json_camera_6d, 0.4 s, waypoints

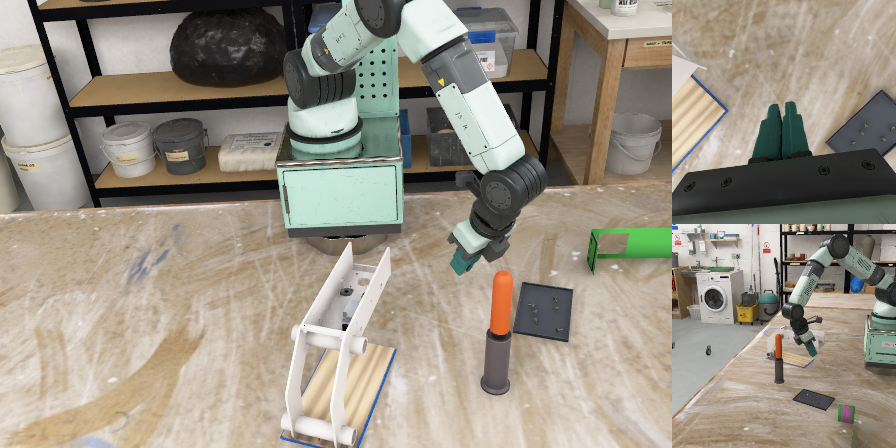R 219 69 1122, -18 57 80, 83 -34 44, 6. Camera 1579, -8 -84 -54
{"arm": {"position": [0.219, 0.069, 1.122], "rotation": [-0.527, -0.743, 0.412, 0.829, -0.345, 0.439], "gripper": 0.006}}

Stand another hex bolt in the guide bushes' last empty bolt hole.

{"arm": {"position": [0.157, 0.049, 1.098], "rotation": [-0.113, -0.750, 0.652, 0.993, -0.114, 0.041], "gripper": 0.000}}
